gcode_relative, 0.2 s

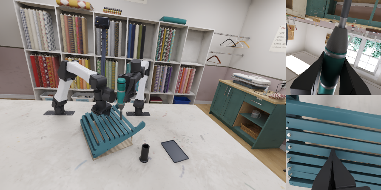R 244 75 106, -12 11 -99, 69 72 0, 0. L 423 143 296, 85 -48 -22, 49 87 -3, 37. Camera 990 135 556, -91 18 -37, 15 98 11

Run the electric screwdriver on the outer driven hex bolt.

T2 G91 G1 X0.0 Y0.0 Z0.0 A0.0 B0.0 C0.0 S27.2
